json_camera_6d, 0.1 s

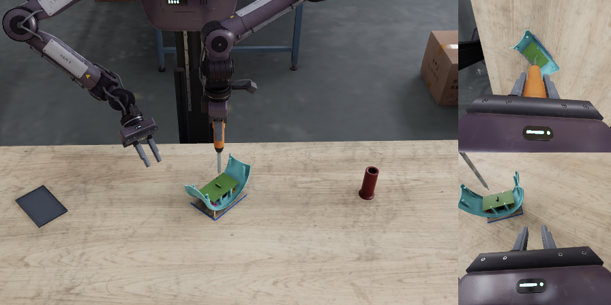R -231 24 1584, 46 89 -6, -81 39 -44, 27. L -29 -58 1445, 0 75 67, 0 67 -75, 35. Base. Camera 1176, 0 -75 -66
{"right": {"position": [-0.231, 0.024, 1.584], "rotation": [0.363, -0.247, -0.898, -0.810, 0.393, -0.435], "gripper": 0.027}, "left": {"position": [-0.029, -0.058, 1.445], "rotation": [1.000, 0.001, 0.003, 0.002, 0.665, -0.747], "gripper": 0.035}, "base": [0.000, 0.000, 0.000]}

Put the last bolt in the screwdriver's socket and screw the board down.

{"right": {"position": [-0.262, 0.024, 1.581], "rotation": [0.471, -0.017, -0.882, -0.808, 0.392, -0.439], "gripper": 0.033}, "left": {"position": [-0.006, -0.048, 1.447], "rotation": [1.000, -0.004, 0.008, 0.009, 0.663, -0.748], "gripper": 0.000}, "base": [0.000, 0.000, 0.000]}
